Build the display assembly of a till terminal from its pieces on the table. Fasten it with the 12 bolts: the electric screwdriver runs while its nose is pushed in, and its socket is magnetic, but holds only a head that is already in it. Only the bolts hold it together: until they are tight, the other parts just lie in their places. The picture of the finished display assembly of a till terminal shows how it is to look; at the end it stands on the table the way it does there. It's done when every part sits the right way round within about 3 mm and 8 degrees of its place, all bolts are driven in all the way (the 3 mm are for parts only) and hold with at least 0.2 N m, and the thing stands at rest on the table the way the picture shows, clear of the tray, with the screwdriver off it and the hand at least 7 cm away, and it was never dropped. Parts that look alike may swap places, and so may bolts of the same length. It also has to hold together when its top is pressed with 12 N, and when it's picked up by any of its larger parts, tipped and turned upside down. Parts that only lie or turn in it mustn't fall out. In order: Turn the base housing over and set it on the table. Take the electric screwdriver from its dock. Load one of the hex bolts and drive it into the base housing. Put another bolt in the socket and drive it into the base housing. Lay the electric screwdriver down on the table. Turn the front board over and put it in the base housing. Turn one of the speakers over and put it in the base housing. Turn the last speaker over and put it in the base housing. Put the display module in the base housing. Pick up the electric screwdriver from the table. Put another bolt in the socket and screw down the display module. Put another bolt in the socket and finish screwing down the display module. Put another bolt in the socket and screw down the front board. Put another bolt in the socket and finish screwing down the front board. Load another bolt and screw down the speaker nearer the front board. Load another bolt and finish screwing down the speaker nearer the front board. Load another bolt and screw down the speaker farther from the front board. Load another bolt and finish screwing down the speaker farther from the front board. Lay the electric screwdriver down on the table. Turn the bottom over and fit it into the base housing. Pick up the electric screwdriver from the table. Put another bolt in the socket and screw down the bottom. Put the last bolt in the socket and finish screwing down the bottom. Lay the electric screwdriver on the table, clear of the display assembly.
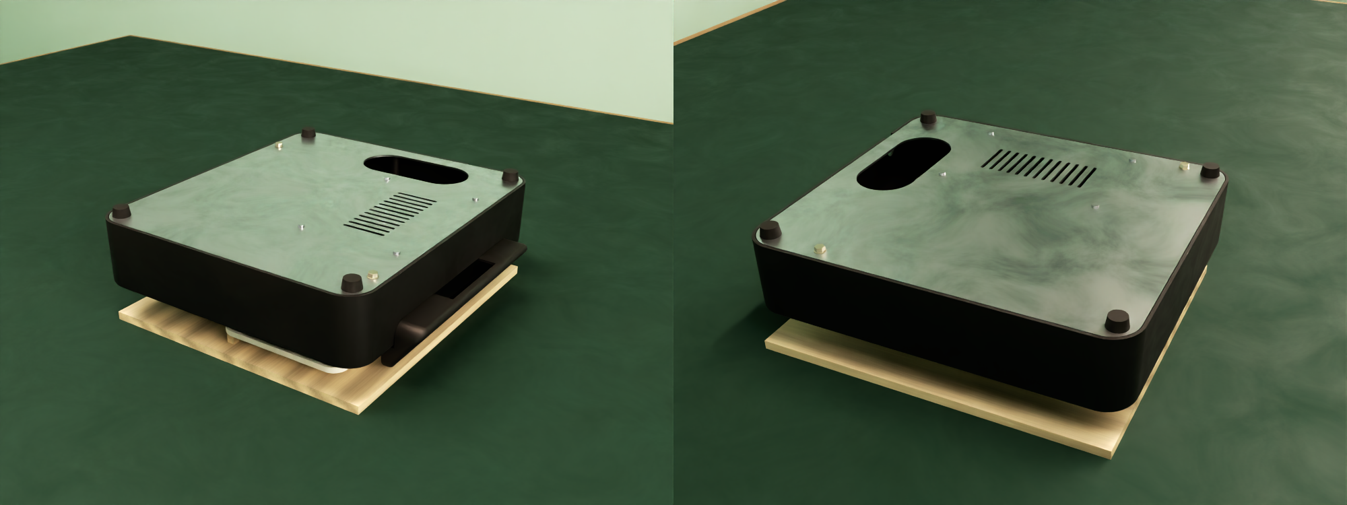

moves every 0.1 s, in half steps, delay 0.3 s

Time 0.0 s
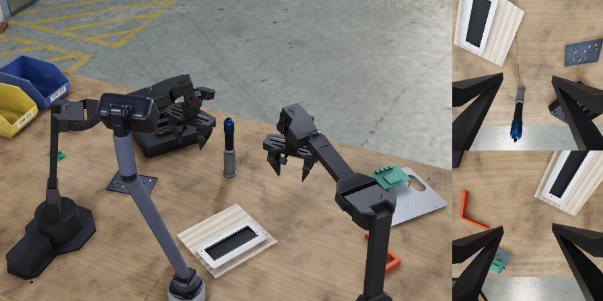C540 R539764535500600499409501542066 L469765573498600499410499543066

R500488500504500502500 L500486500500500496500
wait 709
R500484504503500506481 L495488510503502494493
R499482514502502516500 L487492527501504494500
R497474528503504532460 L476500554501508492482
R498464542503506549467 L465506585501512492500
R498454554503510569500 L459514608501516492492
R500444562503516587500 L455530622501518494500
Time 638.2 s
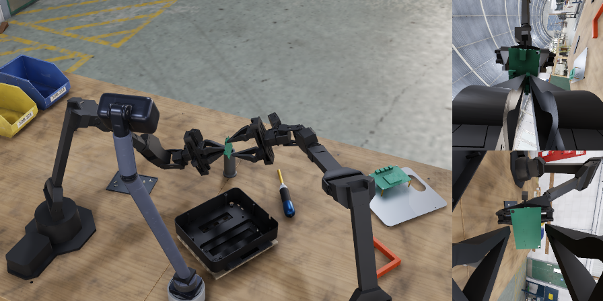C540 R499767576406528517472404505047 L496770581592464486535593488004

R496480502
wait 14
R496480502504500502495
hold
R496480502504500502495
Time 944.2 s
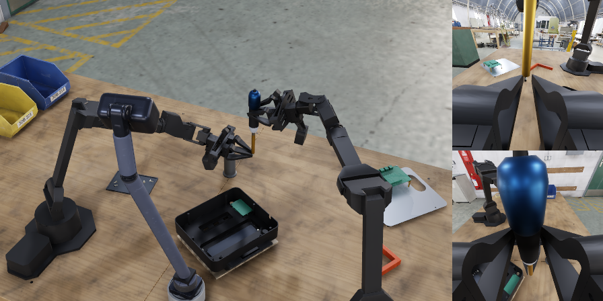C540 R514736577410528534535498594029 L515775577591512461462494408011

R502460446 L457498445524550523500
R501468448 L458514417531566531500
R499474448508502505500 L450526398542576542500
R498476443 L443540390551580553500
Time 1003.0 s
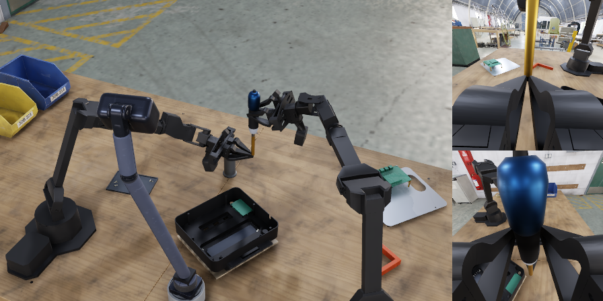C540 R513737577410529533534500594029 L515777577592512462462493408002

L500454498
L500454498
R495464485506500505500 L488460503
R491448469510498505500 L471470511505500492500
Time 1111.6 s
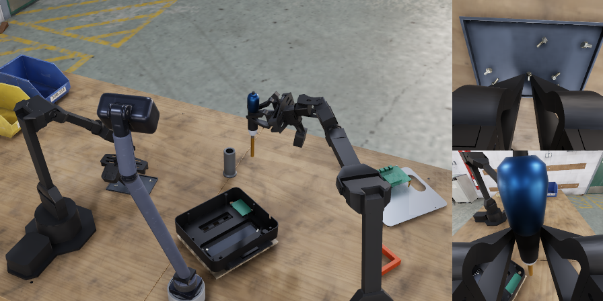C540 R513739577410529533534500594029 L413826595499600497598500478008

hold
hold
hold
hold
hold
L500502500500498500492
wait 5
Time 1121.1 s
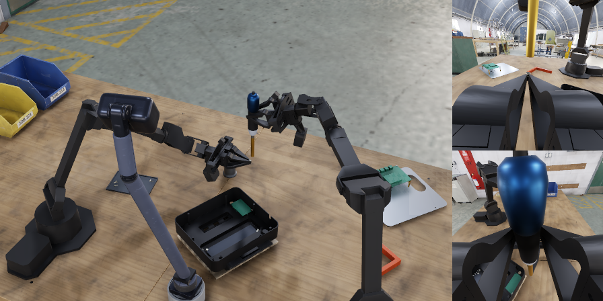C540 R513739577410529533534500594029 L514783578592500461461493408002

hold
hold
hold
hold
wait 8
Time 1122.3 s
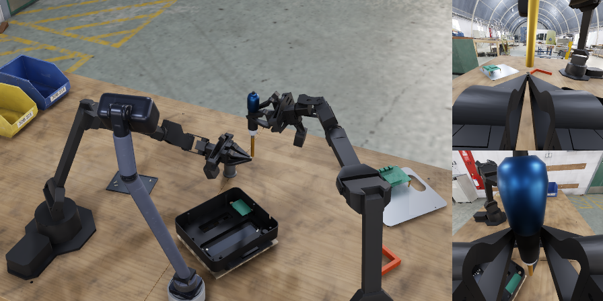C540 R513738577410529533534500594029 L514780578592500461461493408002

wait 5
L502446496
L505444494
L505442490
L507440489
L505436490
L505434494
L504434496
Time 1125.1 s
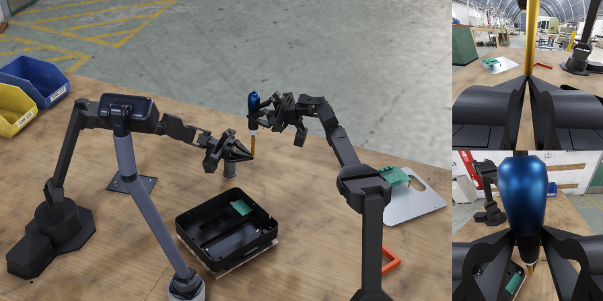C540 R513738577410529533535500594029 L515778577591512461462492408002

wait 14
R501468488 L498430496
R503476486
R505488486 L504430500
R505500486 L508432505
R505502490 L511434507
L511438507
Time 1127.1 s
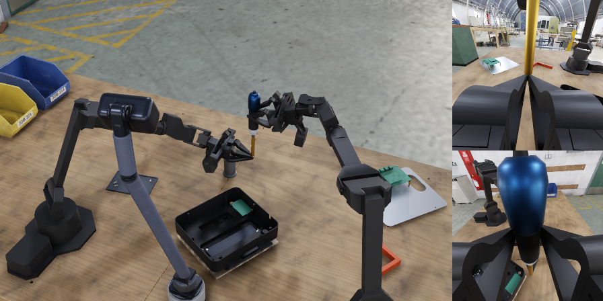C540 R514738576410528533534500594029 L515778577591513461462492408002

R496492496 L504446502
R490480497 L498458496
R488474499 L498466498
R488474499 L502476500
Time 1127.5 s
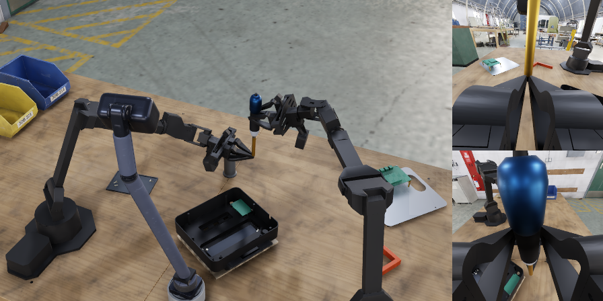C540 R514739576410526534534498594029 L515778577591513461461494408002

R488472499 L502482502
R488472497 L504488504
R490470495
hold
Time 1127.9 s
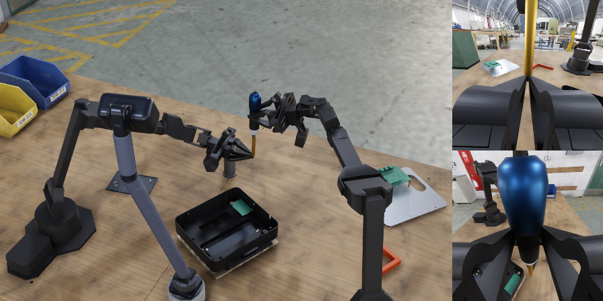C540 R514738576410528534535499594029 L515777577592510461461495408001

R491466491 L502486500
hold
hold
hold
hold
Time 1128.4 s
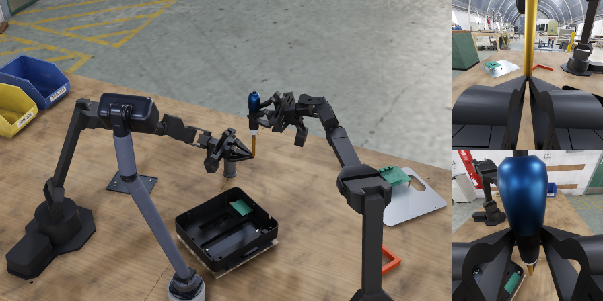C540 R514738577410529534535499594029 L516778578592509461461495408001

hold
hold
hold
hold
hold
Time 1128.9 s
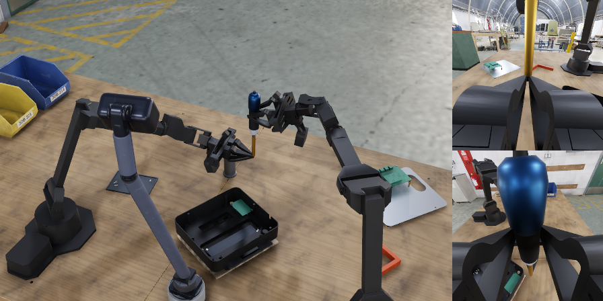C540 R514738577410529534535499594029 L516778578592509461461495408001

hold
hold
hold
hold
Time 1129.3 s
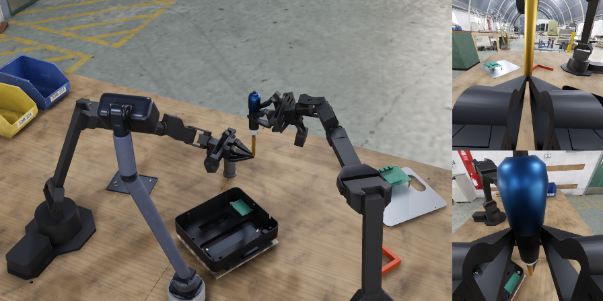C540 R514738577410529534535499594029 L516778578592509461461495408001

hold
hold
hold
hold
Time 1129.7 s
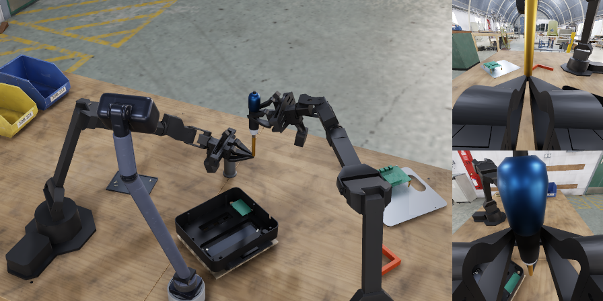C540 R514738577410529534535499594029 L516778578592509461461495408001

hold
hold
hold
hold
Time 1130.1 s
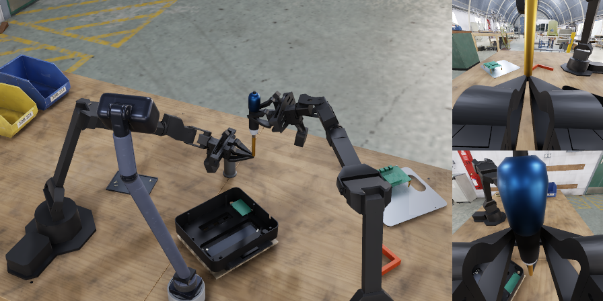C540 R514738577410529534535499594029 L516778578592509461461495408001

hold
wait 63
L502484500502500496514
R495466491 L502484500502500496509
R497464494
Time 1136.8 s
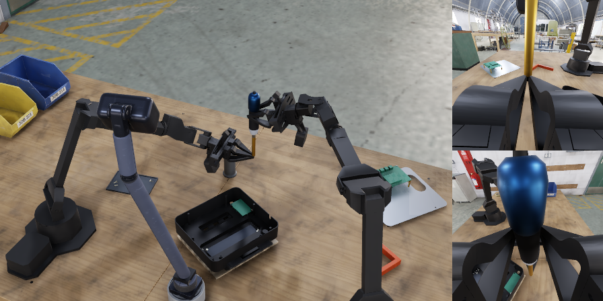C540 R514739577410529534535499594029 L516778578592509461461495408002

hold
R501464492 L500484500
R504456480508500505500 L485480505503500494500
R509446467510502505500 L465474508507502493500
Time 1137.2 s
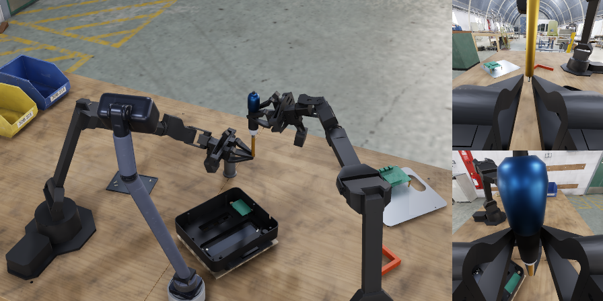C540 R513738577410529533534499594029 L516778578592509461461495408011

R511448453 L453472505517512496500
R514446445513502507500 L448464495532524497500
R512454445 L446470474550542503500
R509466449 L444482456563556509500
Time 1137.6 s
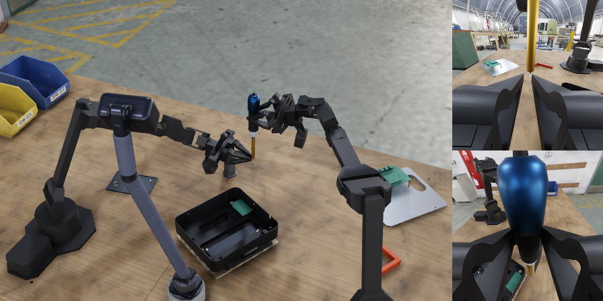C540 R514739576410530533534500594029 L513780578591510460460496408011

R503476450 L437490443579568512500
R495484447509500507500 L430496441591574511500
R484494444 L424500440597576510500
R471506445507500507500 L422504440599578510489
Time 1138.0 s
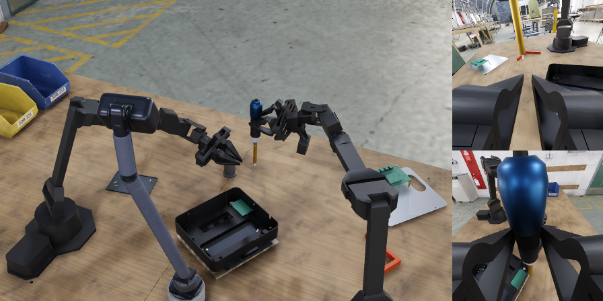C540 R515740569410528533534499594029 L505782574579527445440514421011

R448526462503500506500 L421508444602576508500
R427542486500502504500 L421512448602574506500
R423550504 L422512454602570502500
R430562517498504502500 L422516456600568500500
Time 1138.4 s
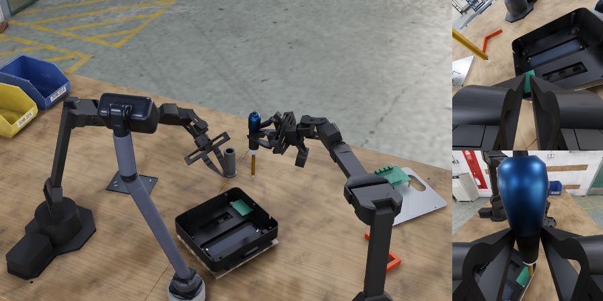C540 R512747563410528533534499594029 L492789565549564440413536467001

R454564517 L431514463593560497500
R476556516 L441510470583552496500
R489542511 L456508479565540497500
R495526508 L469510489549528497500
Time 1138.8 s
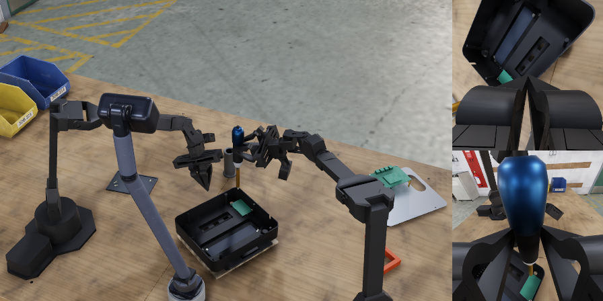C540 R501758563410529533535500594029 L479795556526591469409534524000

R494512503 L482522496530518497500
R492504501 L492530501
L498522502
R492490499
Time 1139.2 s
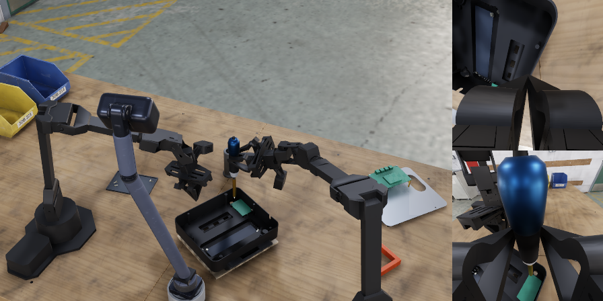C540 R499768565411529534536500593029 L472800552521598497418519553000

hold
L502498500
hold
hold
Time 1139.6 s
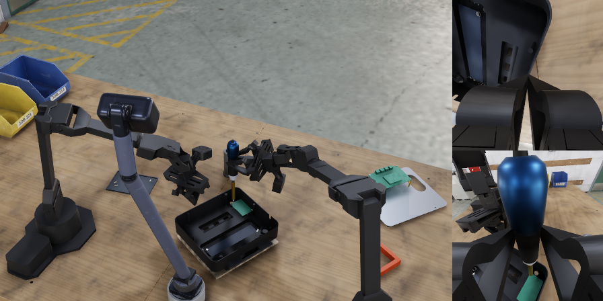C540 R498770565411529534536500593029 L471804553522598500419518556000

hold
hold
hold
hold
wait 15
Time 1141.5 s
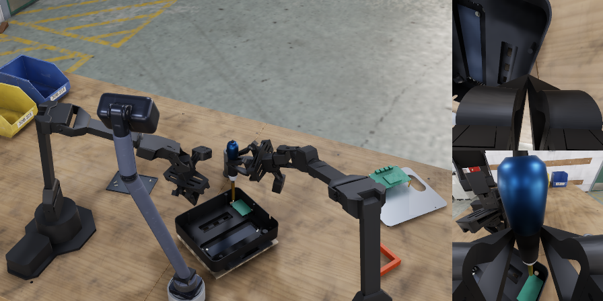C540 R498771565411529534536500593029 L471804553522598500419518556000

hold
hold
hold
hold
hold
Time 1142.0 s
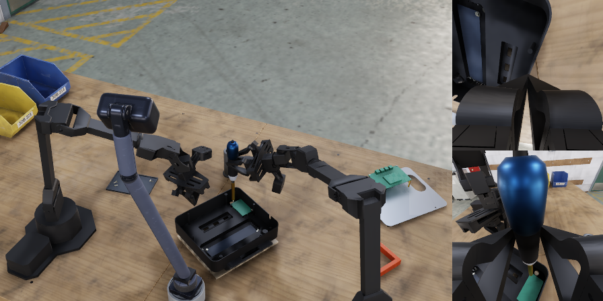C540 R498771565411529534536500593029 L471804553522598500419518556000

hold
hold
hold
hold
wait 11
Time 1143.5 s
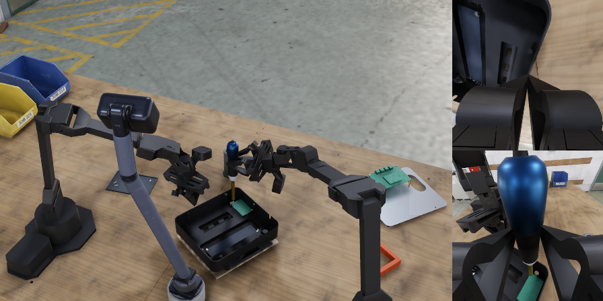C540 R498771565411529534536500593029 L471804553522598500419518556000

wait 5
R498480502
R496486502 L502488500
R496492502 L502484502
R494494501
R494494501
R494490501
